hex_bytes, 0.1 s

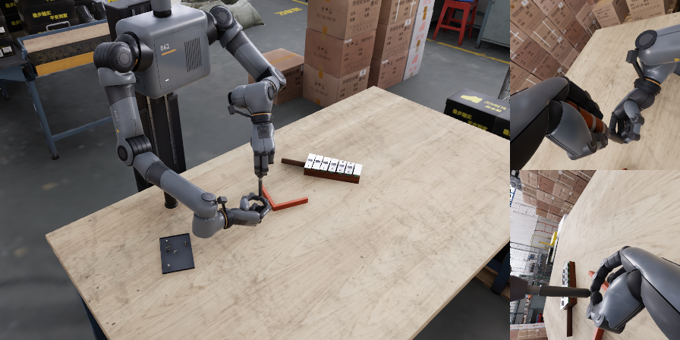R 12 901 1075, 39 -8 92, 83 47 -31, 0, tips 18 40 107, 24 53 108, 6 44 66, -13 42 59. L 8 775 1069, -1 100 4, -14 -4 99, 21, tips 17 -27 123, 25 -63 125, 6 -65 124, -14 -43 56. Base. Camera 991, 0 59 81, 100 1 0

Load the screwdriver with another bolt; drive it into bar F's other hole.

800800800800800800FFF8008008008008008008008008008008008007F57F57F8800800800EFB800800800800800800800800800800800800800800800
